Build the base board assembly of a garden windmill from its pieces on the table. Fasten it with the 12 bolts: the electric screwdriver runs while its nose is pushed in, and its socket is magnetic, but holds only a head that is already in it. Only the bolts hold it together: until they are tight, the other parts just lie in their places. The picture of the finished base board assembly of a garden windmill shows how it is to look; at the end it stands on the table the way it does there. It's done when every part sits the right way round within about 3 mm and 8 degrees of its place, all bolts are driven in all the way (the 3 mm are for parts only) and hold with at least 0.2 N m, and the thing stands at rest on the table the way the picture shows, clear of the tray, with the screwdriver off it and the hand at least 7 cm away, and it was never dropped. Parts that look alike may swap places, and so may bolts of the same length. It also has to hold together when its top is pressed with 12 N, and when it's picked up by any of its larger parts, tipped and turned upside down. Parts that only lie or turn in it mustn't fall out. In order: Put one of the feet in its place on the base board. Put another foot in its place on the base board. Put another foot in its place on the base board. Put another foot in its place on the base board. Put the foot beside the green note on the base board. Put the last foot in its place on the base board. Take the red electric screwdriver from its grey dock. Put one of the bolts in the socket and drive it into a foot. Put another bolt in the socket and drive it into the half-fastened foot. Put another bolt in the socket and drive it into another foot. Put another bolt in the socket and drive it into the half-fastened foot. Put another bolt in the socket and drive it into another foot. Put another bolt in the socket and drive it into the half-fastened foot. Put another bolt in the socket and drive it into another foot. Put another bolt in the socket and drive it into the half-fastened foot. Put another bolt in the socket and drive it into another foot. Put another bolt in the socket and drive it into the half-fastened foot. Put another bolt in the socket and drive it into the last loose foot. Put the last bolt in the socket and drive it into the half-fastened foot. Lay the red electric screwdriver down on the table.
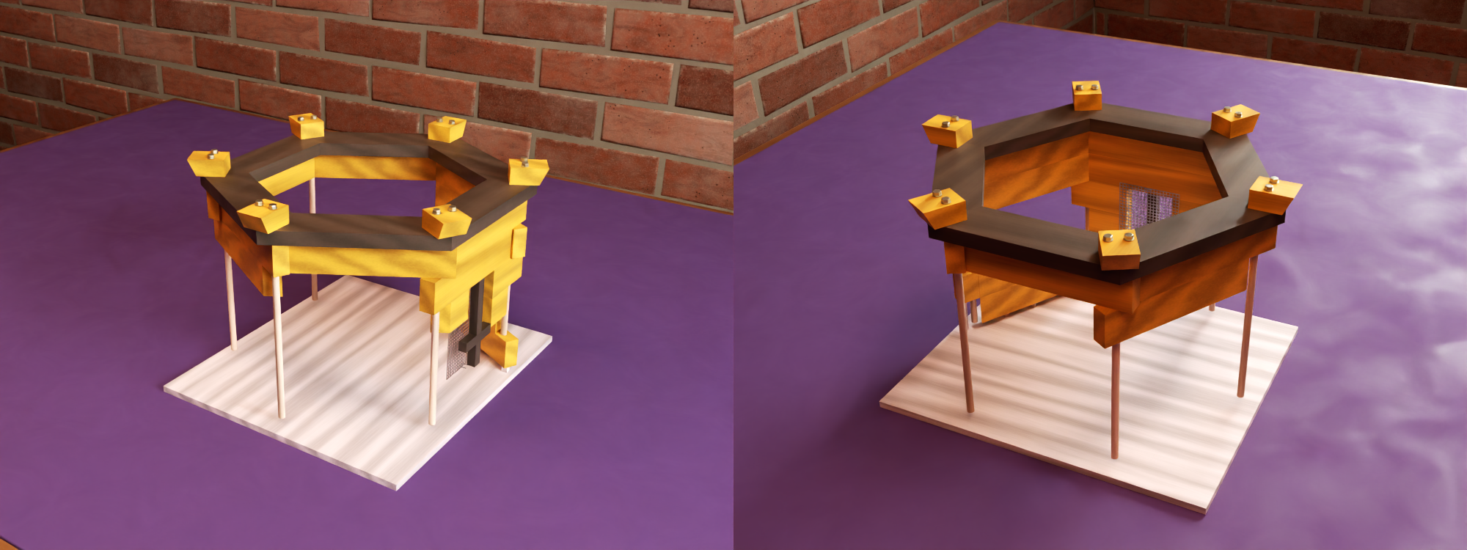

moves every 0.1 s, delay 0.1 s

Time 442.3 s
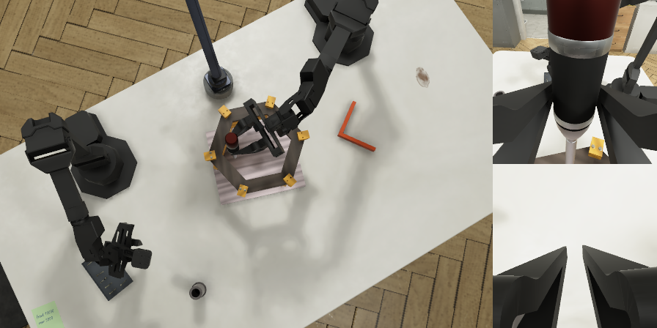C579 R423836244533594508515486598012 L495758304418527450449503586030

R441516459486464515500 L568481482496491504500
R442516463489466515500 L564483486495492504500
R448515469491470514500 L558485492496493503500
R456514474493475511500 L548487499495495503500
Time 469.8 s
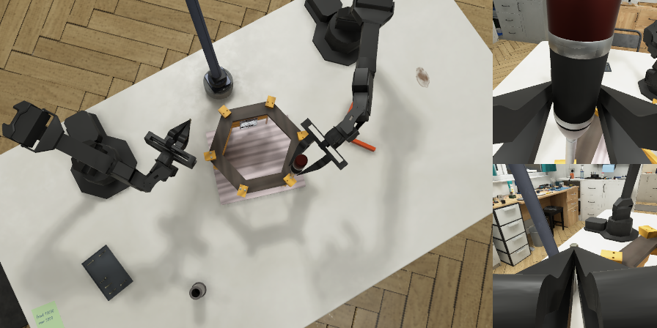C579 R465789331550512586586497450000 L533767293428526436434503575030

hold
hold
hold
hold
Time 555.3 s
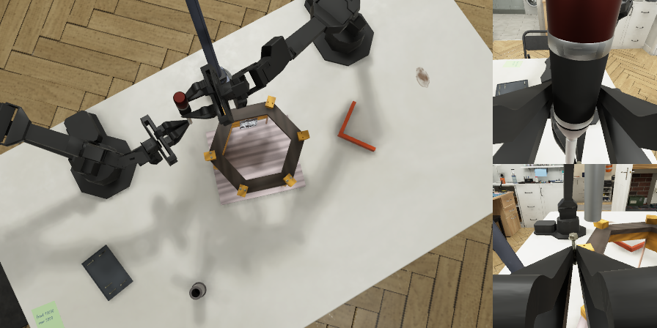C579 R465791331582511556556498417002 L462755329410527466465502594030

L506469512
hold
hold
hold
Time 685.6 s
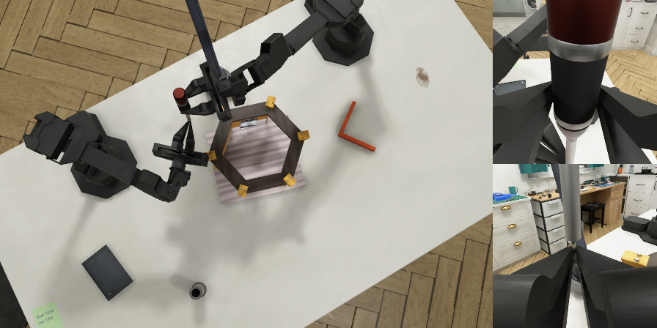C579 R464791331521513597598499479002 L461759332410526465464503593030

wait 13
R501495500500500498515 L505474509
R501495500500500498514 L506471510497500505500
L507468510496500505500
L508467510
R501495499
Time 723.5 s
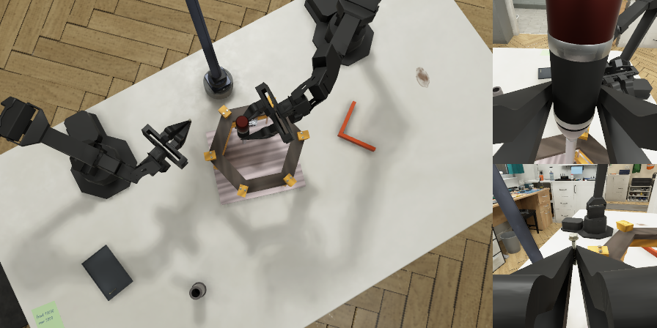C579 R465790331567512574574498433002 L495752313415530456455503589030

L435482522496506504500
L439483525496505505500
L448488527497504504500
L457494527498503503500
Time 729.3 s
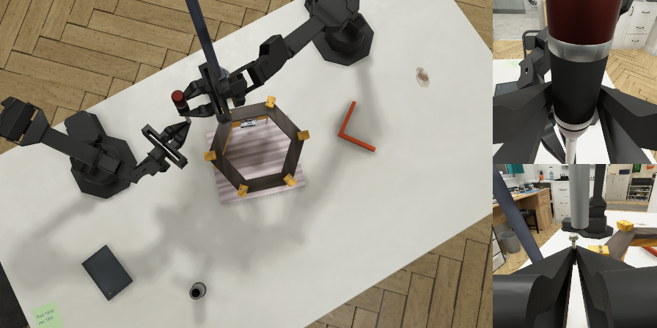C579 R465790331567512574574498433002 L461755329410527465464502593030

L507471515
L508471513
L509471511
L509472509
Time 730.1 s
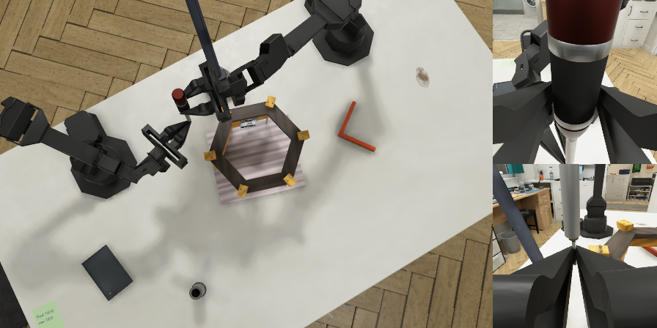C579 R465790331567512574574498433002 L461757331410527466465502594030

L508472508
hold
L507472509
hold
L506472510
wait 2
L505472510
L506473510
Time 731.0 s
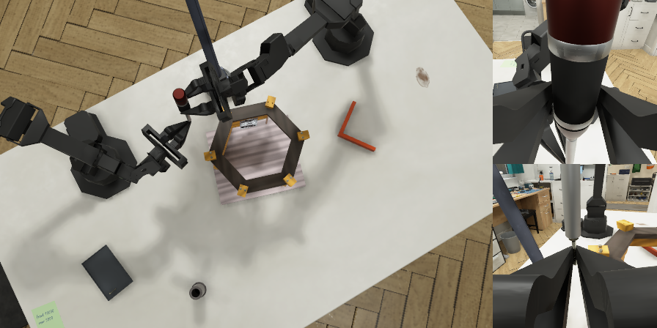C579 R465790331567512574574498433002 L461758331410527465464502593030

L506474510
L506476510
hold
L506475510
hold
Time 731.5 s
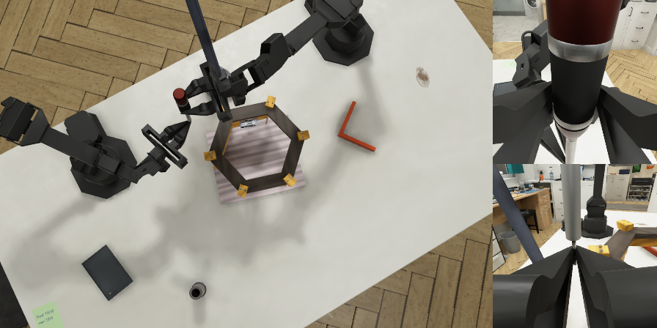C579 R465790331567512574574498433002 L461758331410526465464503593030

hold
hold
hold
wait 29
R500494499500501498514
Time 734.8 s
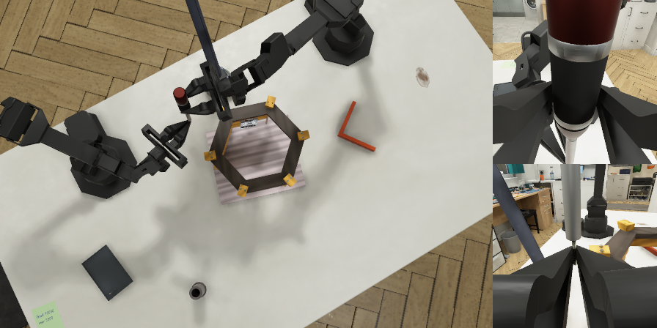C579 R465790331566512574574498433002 L461758332410526465465503593030

L507472509497500505500
R500494500 L507468509496500505500
hold
R500494499501500499500
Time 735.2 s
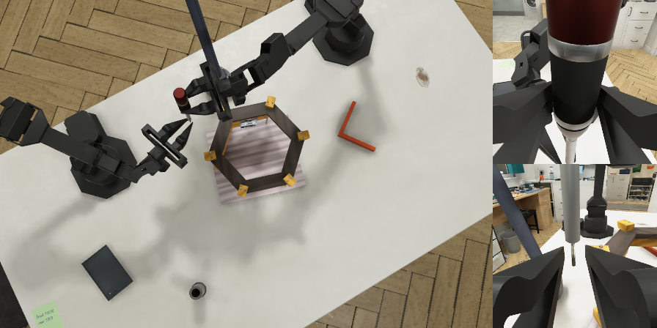C579 R465790331567512574574498433016 L461759332410526465465503594030

R497494497
R493494494
R492494491
R492494490499500498495
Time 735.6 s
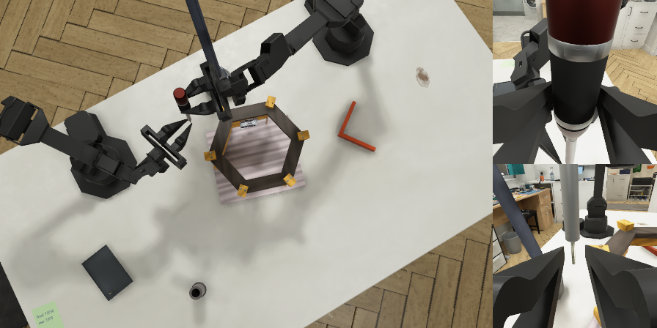C579 R464790330567512574574499433016 L461759332410526465465503593030

R491493486495500496500
R491494479490500493496
R494502467479499488500
R499512457468498484505
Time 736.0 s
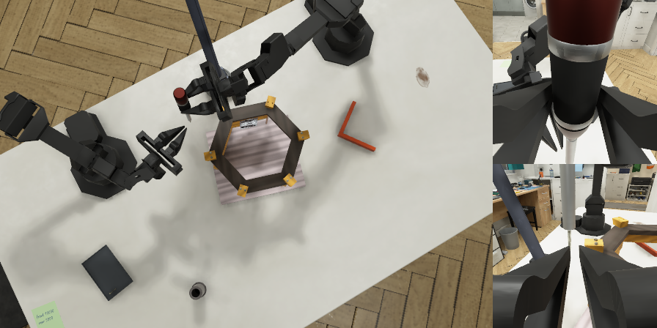C579 R461790325567514573574493433007 L461759332410526465465503593030

R503522449460497483500
R505526444456495483500
R503528443454492484500
R500529441453490485500
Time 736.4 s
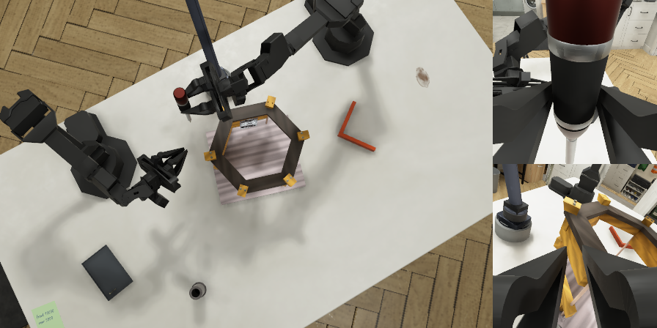C579 R461798310568532566572452450012 L461759332410526465465503594030

R497531440453487487500
R494531437454485488500
R490531435455482490500
R486530432456480492500
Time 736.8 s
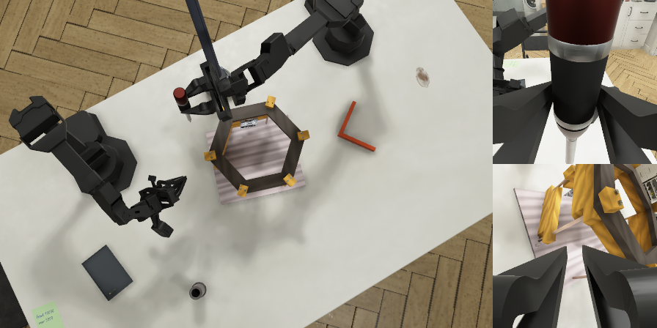C579 R460809291565554554566425494012 L461759332410526465465503594030

R481528432457478494500
R477527434458476496500
R473525436460474497500
R471524437462472499500 L508465509
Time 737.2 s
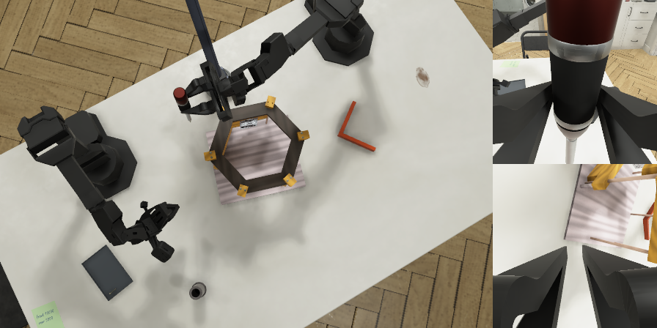C579 R453820271557572540555431546012 L461759332410526465465503594030

R469522437465471501500 L513454509
R468521438467470503500 L522444510495500505500
R464521439469469504500 L539446512496500504500
R461520440471467505500 L557456513496500502500
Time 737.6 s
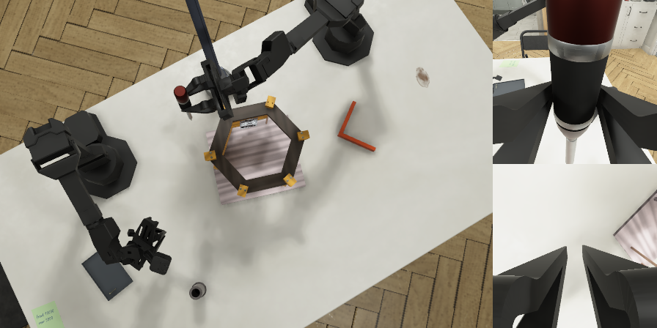C579 R442828253544586527532457584012 L462756333410527466465503594030

R457519440473466507500 L571469516497500501500
R455518441475466508500 L576482519498500501500
R453516443477466509500 L574490524499501501500
R451514445479465510500 L570494530
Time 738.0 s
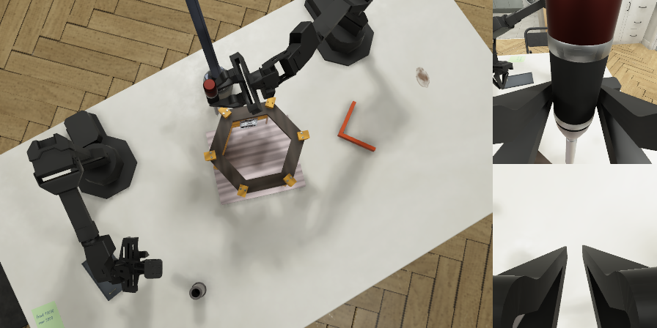C579 R429836236529594516496484599012 L482753335411529466466505594030

R448513447482465511500 L565499534
R447513450484466512500 L561504535499500504500
R450512457487470511500 L553508533499499505500
R457512464490475510500 L545511529
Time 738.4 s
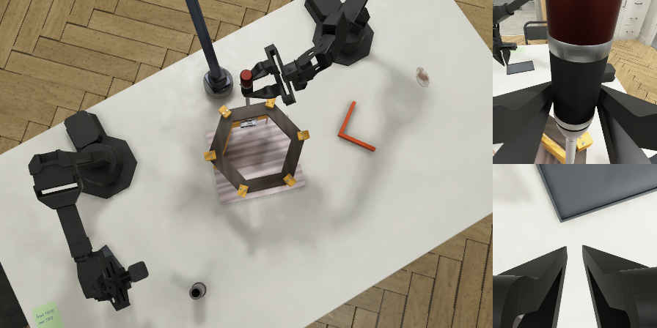C579 R412842221512599507457499590012 L502758343411530467467505594030

R467511472492481507500 L534510522
R477510478494487505500 L524507517
R485509486496492503500 L515502512
R491508492498496502500 L510498509
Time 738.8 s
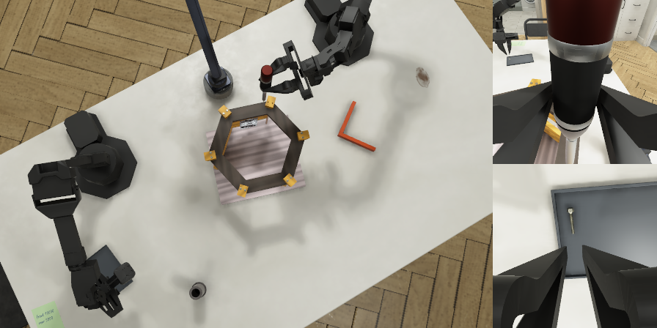C579 R401848214503600503439500579012 L513766348411529466466503594030

R495506495 L507495507
R497506497499498501500 L506493506
R498505498 L506492506
R498504499 L505490506
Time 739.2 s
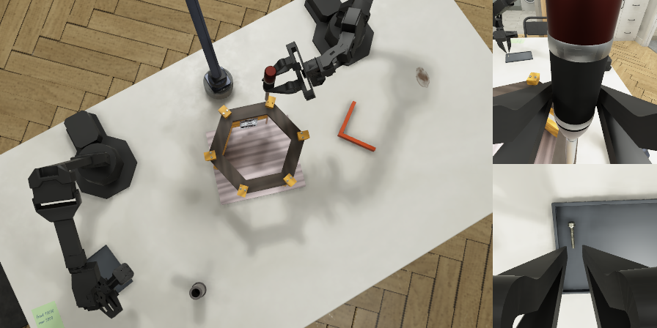C579 R400850213502600502436500577012 L515769349410529467466503594030

L504489505
hold
hold
L502486505
hold
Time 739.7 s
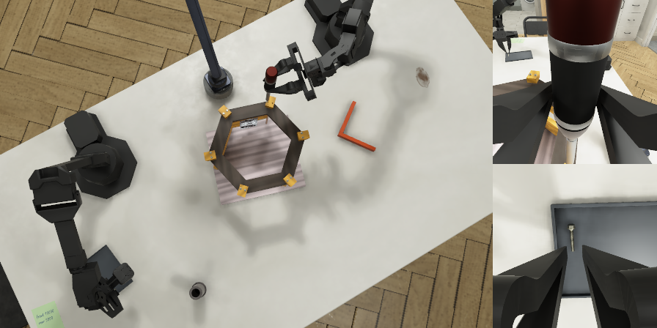C579 R400851213502600502436499577012 L515770349410529467466503594030

hold
hold
hold
hold
hold
R499499499
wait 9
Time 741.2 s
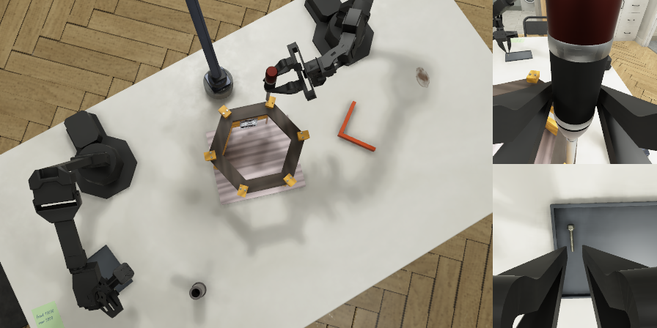C579 R400852213502600502436499577012 L515770349410529467466503594030

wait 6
R499499499
R498502499 L502486505
R497505499 L503487505
R496507498
R496507498 L504487506
R497506498 L504487506
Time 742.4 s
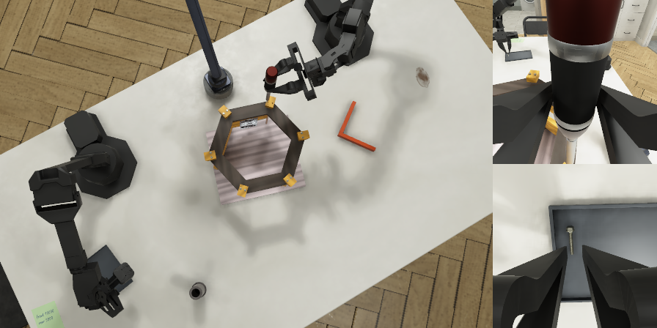C579 R400853213502600502436499577012 L516770349410529467466503594030

R498506499 L503488506
R498505499 L503488506
R498505499
R498504498 L502488505
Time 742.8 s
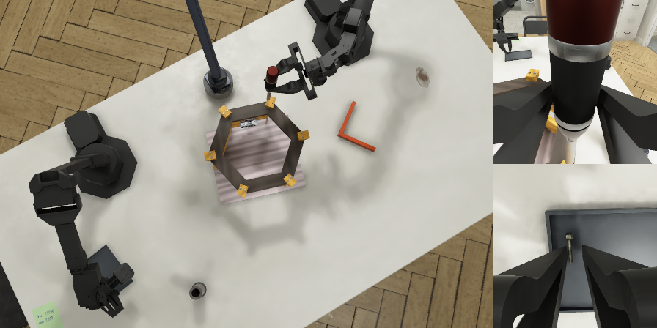C579 R399856213502600502436499577012 L516771350410529467466503594030

R498504498 L502489504
R499503499 L502491503
L503492503
L503492502
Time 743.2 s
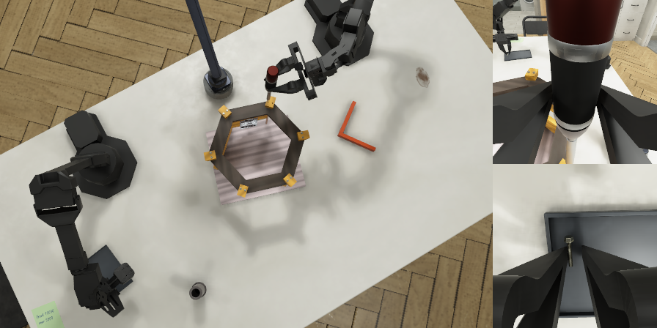C579 R399857213502600502436500577011 L516771350410529467466503594030

L502493502497499502500
hold
hold
hold
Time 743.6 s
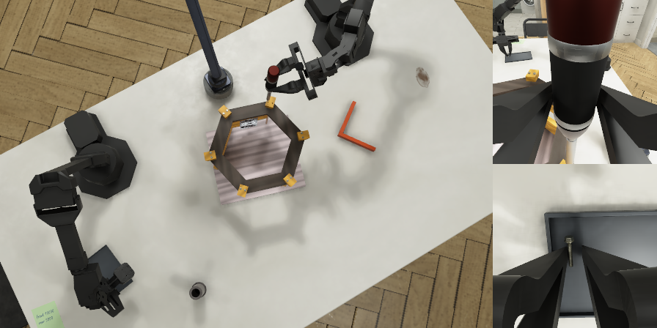C579 R399857213502600502436500577011 L516772350410528466466503594030

hold
hold
R498502499499501500497 L500492502
R498501499 L499488501498500500500
R497500500500501500497 L497484499
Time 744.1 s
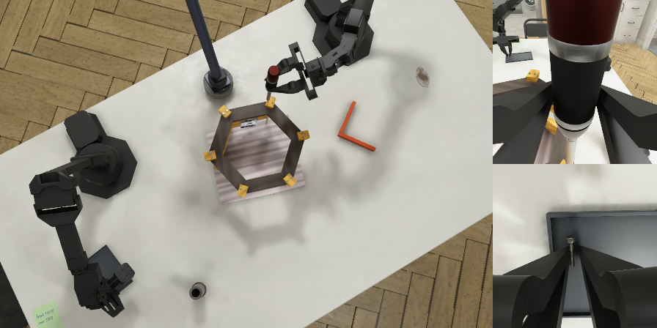C579 R399857213502600501436500577007 L517772350410528466465503594030

L496481499
R498500500 L494478499
L494479498
R498500500500500500497 L494481497
